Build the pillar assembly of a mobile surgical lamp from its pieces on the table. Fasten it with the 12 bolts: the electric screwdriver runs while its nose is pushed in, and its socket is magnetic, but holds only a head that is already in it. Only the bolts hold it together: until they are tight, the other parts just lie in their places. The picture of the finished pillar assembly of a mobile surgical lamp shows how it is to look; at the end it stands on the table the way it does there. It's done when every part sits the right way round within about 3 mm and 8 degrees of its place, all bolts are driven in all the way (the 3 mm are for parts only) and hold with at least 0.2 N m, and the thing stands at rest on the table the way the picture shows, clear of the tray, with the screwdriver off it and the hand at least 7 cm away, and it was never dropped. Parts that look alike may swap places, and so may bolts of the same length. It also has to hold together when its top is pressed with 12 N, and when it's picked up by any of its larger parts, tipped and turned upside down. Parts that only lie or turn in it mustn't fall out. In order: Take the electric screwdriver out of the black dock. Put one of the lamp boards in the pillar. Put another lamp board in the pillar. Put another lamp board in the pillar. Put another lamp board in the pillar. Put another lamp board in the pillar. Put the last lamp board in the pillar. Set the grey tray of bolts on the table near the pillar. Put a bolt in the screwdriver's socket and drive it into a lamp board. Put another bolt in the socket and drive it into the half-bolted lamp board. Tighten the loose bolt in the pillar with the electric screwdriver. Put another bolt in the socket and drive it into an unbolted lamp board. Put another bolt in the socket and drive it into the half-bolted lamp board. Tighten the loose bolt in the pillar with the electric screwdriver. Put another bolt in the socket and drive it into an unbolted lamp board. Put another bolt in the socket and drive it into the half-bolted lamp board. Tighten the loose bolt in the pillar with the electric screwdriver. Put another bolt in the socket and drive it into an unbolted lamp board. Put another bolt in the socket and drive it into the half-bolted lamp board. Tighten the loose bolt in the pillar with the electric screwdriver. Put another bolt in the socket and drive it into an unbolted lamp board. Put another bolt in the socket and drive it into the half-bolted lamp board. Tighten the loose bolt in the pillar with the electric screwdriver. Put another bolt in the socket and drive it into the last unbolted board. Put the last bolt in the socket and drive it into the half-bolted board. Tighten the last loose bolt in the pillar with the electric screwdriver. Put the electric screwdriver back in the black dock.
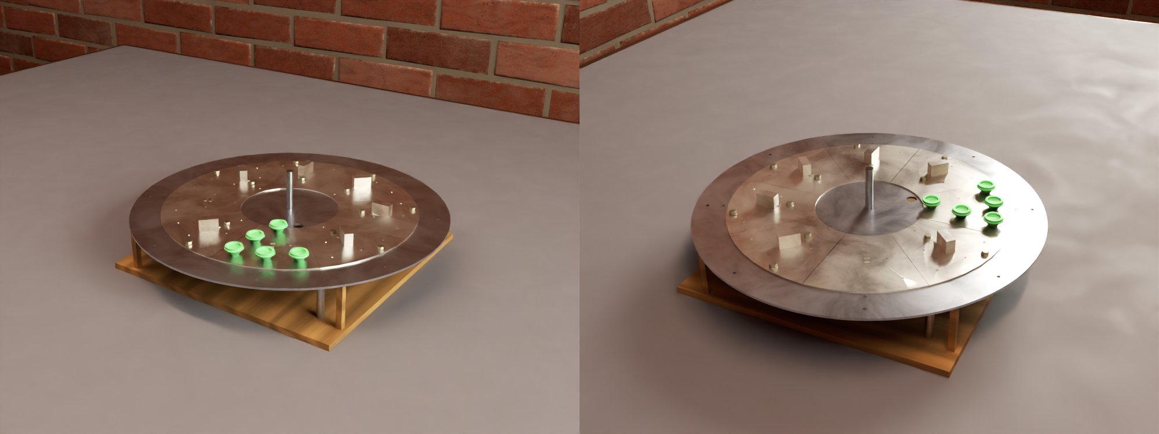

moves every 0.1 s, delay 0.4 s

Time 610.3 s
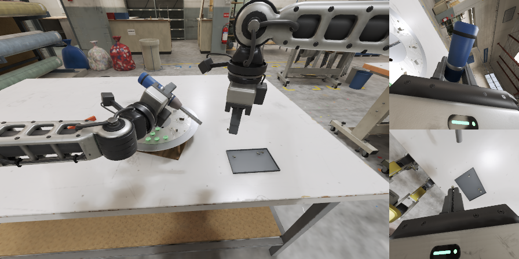C538 R524562323499600500531500595002e590509294 L482549351531501595545412486033e395543282 E496538

L516504492
L513503496500500499500
L508503498
L504501499
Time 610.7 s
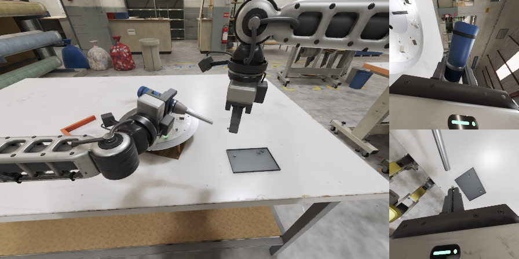C538 R524561323500600500531500595002e590508294 L486550344531501595524403493033e398548284 E496538

hold
hold
hold
hold
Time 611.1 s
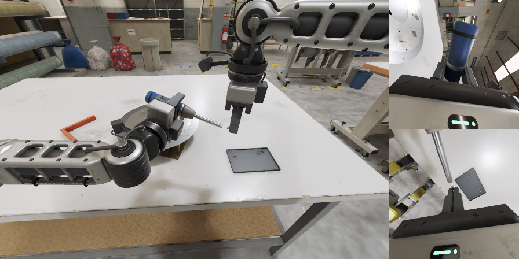C538 R524561323500600500531500595002e590508294 L490551342531501595523403493033e401550286 E496538

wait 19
R498499500
R496499500
R495499501
R495497501
R495497501
R496498501
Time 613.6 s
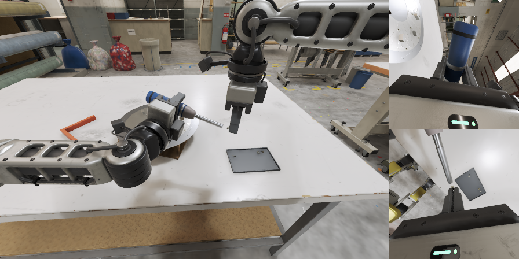C538 R523561323500600500531500595002e589508294 L490551342531501595523403493033e401550286 E496538

R497499501
R496499500
R495499500
R495499501
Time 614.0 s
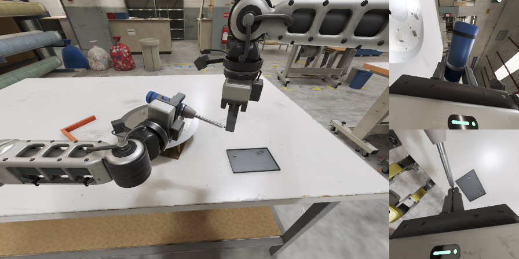C538 R521560324500600500531500595002e587507295 L490551342531501595523403493033e401550286 E496538

R495499502
R494498502
hold
R495498501
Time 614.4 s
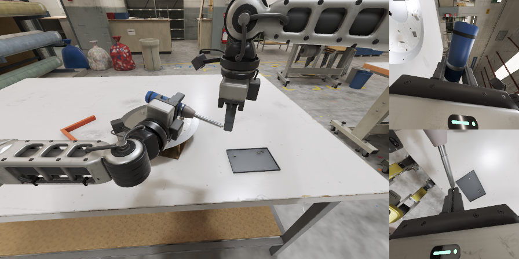C538 R520560324500600500531500595002e586507295 L490551343531501595523403493033e401549286 E496538

R496499501501500502500
R497498501
R499498500
R501498499
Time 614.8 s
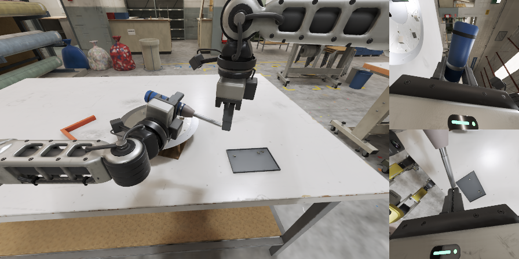C538 R519560324501600499531500595002e585507296 L490551343530500595523403493033e401549286 E496538

R502498499
R501498500
R500499500
hold
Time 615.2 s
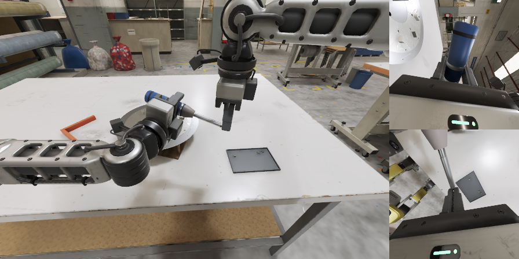C538 R520560324500600500531500595002e586507295 L490551343531501595523403493033e401549286 E496538

hold
hold
hold
hold
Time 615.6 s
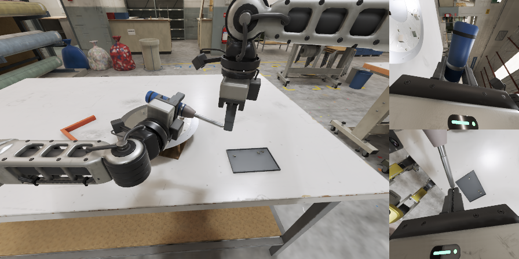C538 R521560324500600500531500595002e587508295 L490551342531501595523403493033e401550286 E496538

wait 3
R500500500
R502500499
R504500499
R505501498
R504501498
R503501499
R503501499e502497499
hold
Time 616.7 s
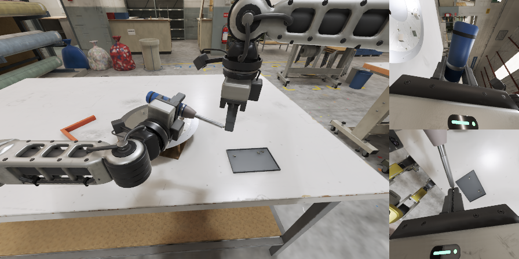C538 R522560323499600500531500595002e588508294 L491551342531501595523403493033e401550286 E496538

L500500500
hold
hold
hold
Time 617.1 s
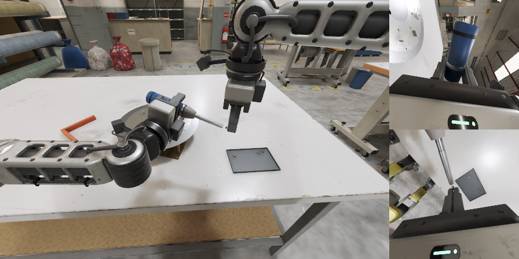C538 R523561323499600500531500595002e589508294 L490552342531501595523403493033e401550286 E496538

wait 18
R499500500
R497500501
R496499501
R496499501
R496499501
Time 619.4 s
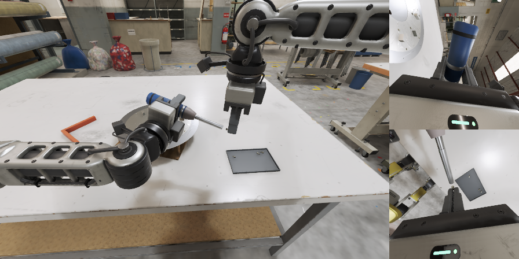C538 R523561323499600500531500595002e589508294 L490552342531501595523403493033e401550286 E496538

R497499501
R497499501
R497499501
R496499501
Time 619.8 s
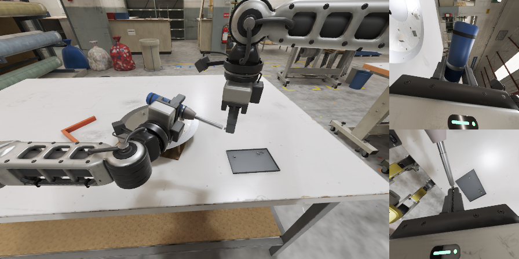C538 R521561323499600500531500595002e588508295 L490552342531501595523403493033e401550286 E496538

R495499501
R495498501
R494498501
R494498501
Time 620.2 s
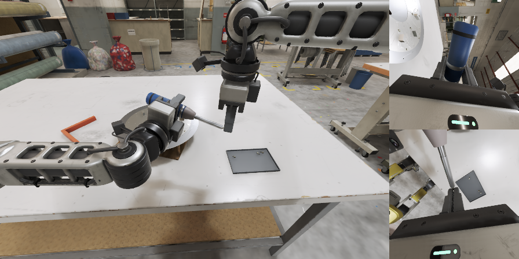C538 R520561324500600500531500595002e587508295 L490552342531501595523403493033e401550286 E496538

hold
hold
R497500500
R499500500
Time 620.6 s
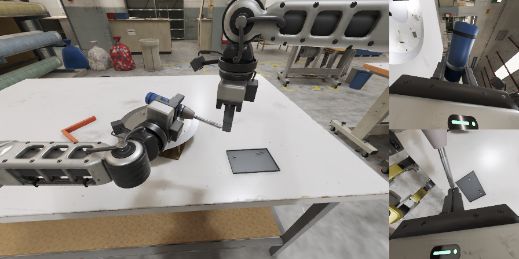C538 R519561324501600500531500595002e585507296 L490552343531501595523403493033e401550285 E496538

R501500499
R502500499
R502500499
R502500499
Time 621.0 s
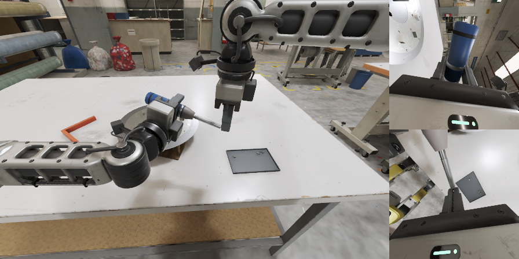C538 R519561324500600500531500595002e585508296 L490552343531501595524403493033e401550285 E496538

hold
hold
hold
hold
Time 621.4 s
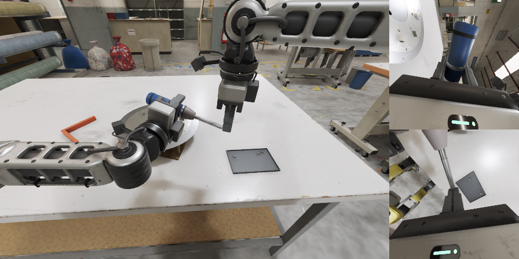C538 R520561324499600500531500595001e587508295 L490552342531501595523403493033e402550286 E496538

hold
hold
hold
hold
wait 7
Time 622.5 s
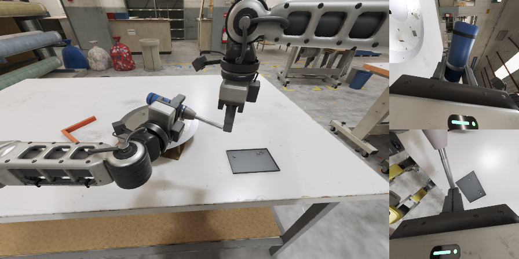C538 R520561324499600500531500595001e587508295 L491552342531501595523403493033e402550286 E496538

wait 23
R500501500500500500517
hold
hold
hold
hold
hold
hold
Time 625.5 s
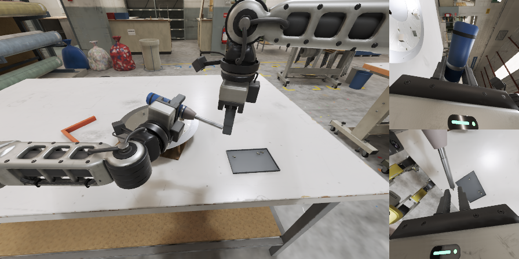C538 R520561324499600500531500595018e587508295 L490552342531501595523403493033e401550286 E496538

hold
R501500500 L500499500
R503501500500499500500 L497499501500500501500
R507503500500498500496 L493498504500500502500
R513508503500493500500 L486497509501500505500
R518514506500487500500 L480495516503499510500
R523520509500481500500 L474495524505499516500
R525524511500476500500 L470494530506498521500
R526527514500472500500 L468494534506498525500e487475491
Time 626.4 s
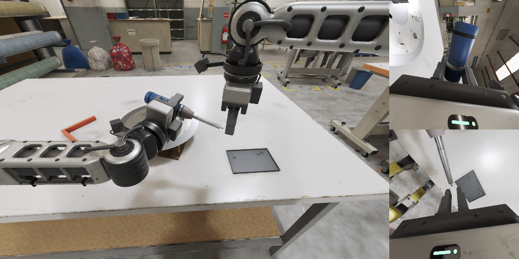C538 R523563324499600500527500596014e590510294 L487552344531501595527404493033e399549284 E496538

R527528516500470499500e513515495 L467493536506498526500
R528528516501469499500 L466491537507497526500
R529527516501470500500 L466491536507497527500
R529528516500470500500 L467491536507498527500
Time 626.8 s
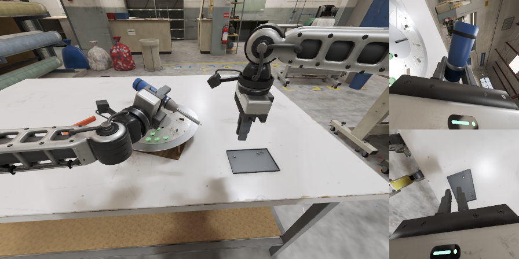C538 R534572329499600499493500600014e596517293 L476550356529502596554417486033e392540280 E496538

R528527516500470500500 L467491536507498527500
R524524516500472500500 L466493536507497526500e503483502
R521520514501477499500 L468494535507497526500
R515514510501483499500 L470496532506498524500
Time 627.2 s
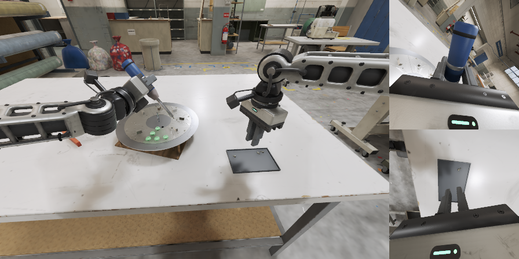C538 R546584336500600499451500587014e601523290 L461546372525502597582446480033e390532278 E496538

R510510505500489500500 L474501528505498521500
R505504503500495500500 L480506521504499515500
L488513513502499510500
L494516506501499505500
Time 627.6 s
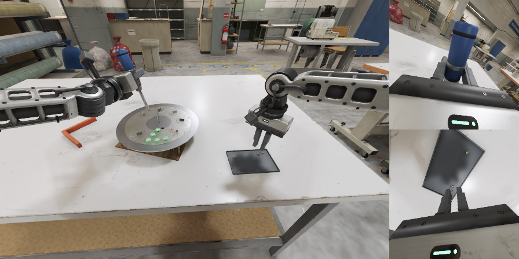C538 R555594341500600500425500566014e603528289 L448545387521501598596482480033e392528279 E496538

L499516502
L500512500
L500507500
hold
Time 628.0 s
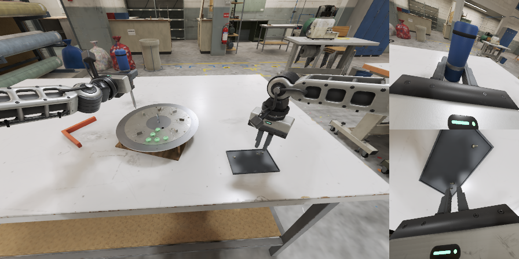C538 R556595342500600500422500562014e604529289 L441549394519501598598500481033e394530281 E496538

hold
hold
hold
hold
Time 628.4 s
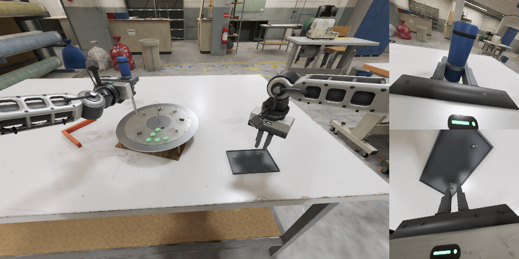C538 R556595342500600500422501562014e604529289 L441553394519501598598500481033e394533282 E496538

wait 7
R499501498
R498502497
R497503495
R497504494
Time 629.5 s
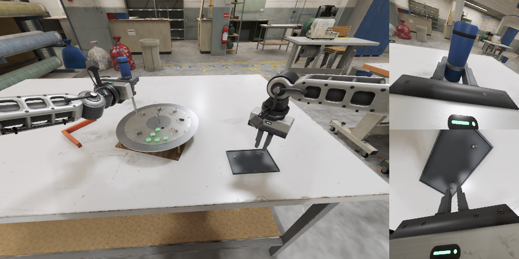C538 R556595342500600500422501562014e604529289 L441553394519501598598500481033e394533282 E496538

R496505493500499500500
R496505493
R497504495
R499504498
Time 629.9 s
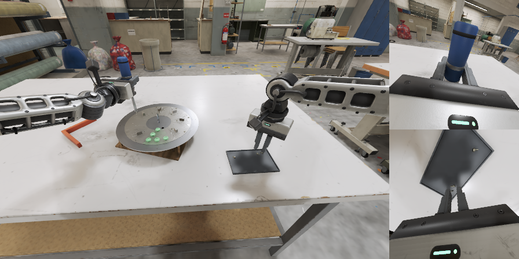C538 R555596340500600500422501562014e604529289 L441553394519501598598500481033e394533282 E496538

R500504499
R500505499
R500505500
R500505500
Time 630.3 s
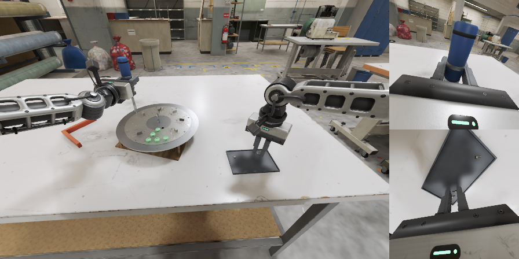C538 R554598338501600500421501561014e604530289 L441553394519501598598500481033e394533282 E496538

R500503500
R500502500
hold
R500501500
